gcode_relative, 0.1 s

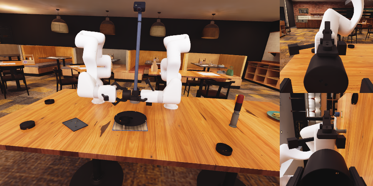R 438 -25 215, 0 100 -1, 1 -1 -100, 61. L 438 31 214, 0 -100 0, -100 0 1, 89. Camera 1243 126 488, -95 -6 -30, -8 100 4

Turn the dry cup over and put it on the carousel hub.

T1 G91 G1 X-1.5 Y3.4 Z2.3 A-3.3 B-3.4 C0.3 S51.4
T2 G91 G1 X3.2 Y17.6 Z-0.3 A1.2 B2.6 C0.0 S89.0
